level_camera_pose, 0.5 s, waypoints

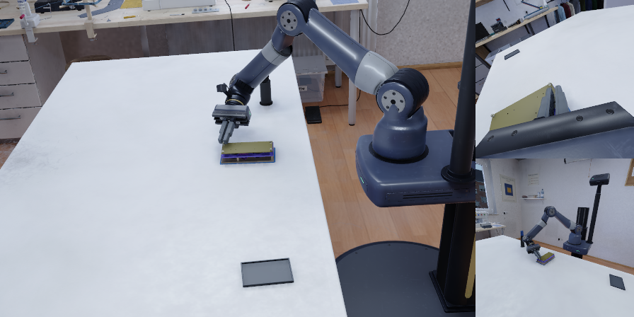R -108 847 1554, -29 39 -87, -94 4 33, 6. Base. Camera 900, -4 51 86, 100 8 0
R473712638471539413406504533006 B500500500

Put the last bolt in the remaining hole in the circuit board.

R473713638471540413406504533000
